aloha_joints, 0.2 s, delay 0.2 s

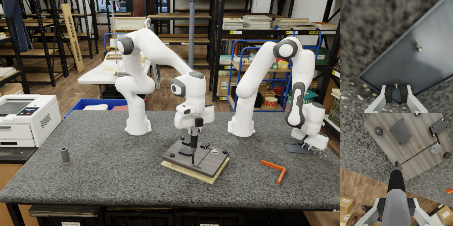R joints -6 12 45 117 -12 53 21, 520 -3 268, 3 1 -100, -42 91 0, 32. L joints -62 21 2 153 -3 7 71, 267 706 18, 0 0 -100, -79 -61 0, 13. Camera 1585 -92 879, -90 -3 -44, -3 100 0
[-1.074, 0.369, 0.031, 2.665, -0.060, 0.115, 1.246, 0.16, -0.096, 0.213, 0.789, 2.050, -0.201, 0.921, 0.362, 0.40]

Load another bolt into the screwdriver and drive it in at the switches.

[-1.084, 0.380, 0.030, 2.657, -0.060, 0.111, 1.236, 0.16, -0.097, 0.211, 0.790, 2.048, -0.200, 0.924, 0.361, 0.28]
